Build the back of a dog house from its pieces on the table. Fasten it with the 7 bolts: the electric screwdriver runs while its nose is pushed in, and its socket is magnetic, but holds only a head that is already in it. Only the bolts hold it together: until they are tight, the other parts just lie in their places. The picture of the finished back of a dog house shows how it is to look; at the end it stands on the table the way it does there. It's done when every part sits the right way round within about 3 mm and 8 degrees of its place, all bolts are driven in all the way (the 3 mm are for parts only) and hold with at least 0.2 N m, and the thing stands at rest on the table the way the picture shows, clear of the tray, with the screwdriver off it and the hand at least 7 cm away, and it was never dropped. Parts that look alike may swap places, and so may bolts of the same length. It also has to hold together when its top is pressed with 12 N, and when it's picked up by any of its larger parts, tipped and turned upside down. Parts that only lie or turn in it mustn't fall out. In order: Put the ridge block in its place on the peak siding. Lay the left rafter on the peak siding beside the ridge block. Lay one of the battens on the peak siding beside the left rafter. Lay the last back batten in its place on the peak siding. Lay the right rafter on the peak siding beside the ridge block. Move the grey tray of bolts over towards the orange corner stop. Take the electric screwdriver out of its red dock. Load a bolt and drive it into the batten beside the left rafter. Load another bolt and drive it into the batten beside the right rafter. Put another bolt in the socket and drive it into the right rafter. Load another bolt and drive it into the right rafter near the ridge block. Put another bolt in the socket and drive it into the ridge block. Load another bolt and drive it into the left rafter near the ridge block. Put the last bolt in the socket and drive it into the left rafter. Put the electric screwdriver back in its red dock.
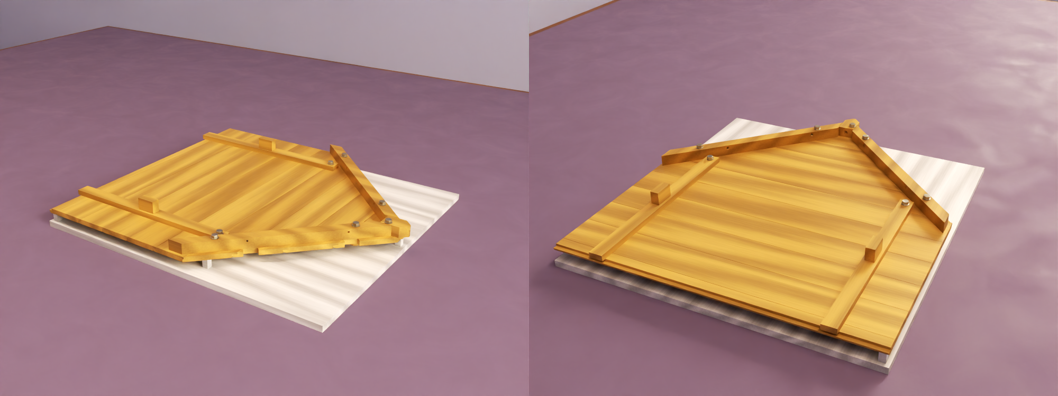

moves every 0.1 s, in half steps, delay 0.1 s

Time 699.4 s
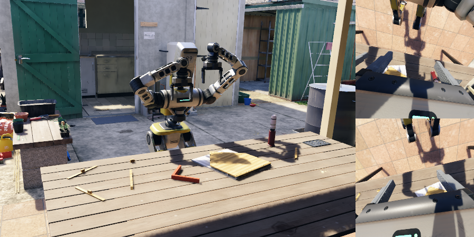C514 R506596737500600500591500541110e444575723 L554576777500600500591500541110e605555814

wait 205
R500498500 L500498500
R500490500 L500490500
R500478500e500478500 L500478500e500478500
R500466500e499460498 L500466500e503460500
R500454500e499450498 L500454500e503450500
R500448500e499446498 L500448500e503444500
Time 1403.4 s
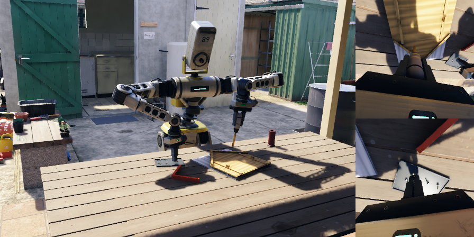C514 R498659652504600497432500427002e429575656 L577617673485599493409483461032e640562724

R519472479484450474500 L406514451484498533500
R521476475486446470500 L406514454484498533500
R523480477488444466500 L406512454484500533500
R524484478491442467500 L410510453484500533500
R526490481496442466500 L423512457486500529500
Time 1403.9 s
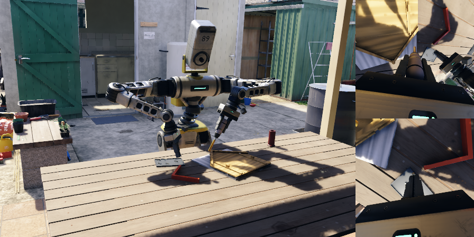C514 R504651645536593494479502402002e418575667 L549622658453586480421448466032e633574711

R527496483498444467500e498516501 L437514464490500524500
R525504487501446467500 L455516475494500516500e482522481
R521508492504450470500 L474516487496500508500
R519506496504460475500 L485510493
R518506502503472483500 L493506497
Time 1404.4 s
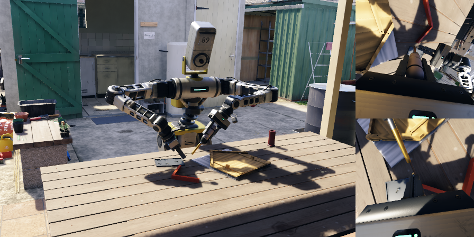C514 R510651642558580516525501403002e420579665 L536626651440576474431435470032e629579706

R514504502500484490500 L499502498
R508502504501492494500 L500500500
L498500501
hold
hold
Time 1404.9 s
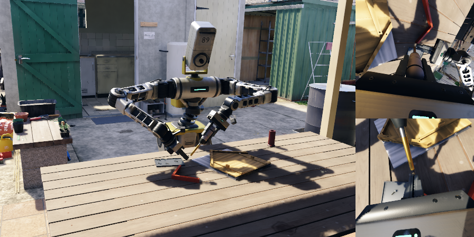C514 R513652642562574527539500408002e423581661 L535627651440576474431435470032e628580705

hold
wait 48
L497498500
L495498496
L495500496
L495500496
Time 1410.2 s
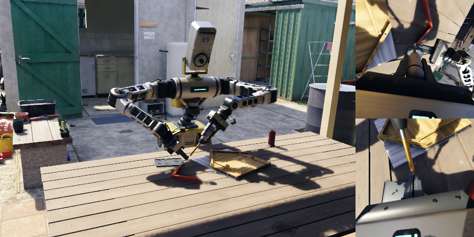C514 R513652642562574527539500408002e423581661 L535627650440576474431435470032e627580705

L496500498
L497502500
L497502500
L498502497
L496500498
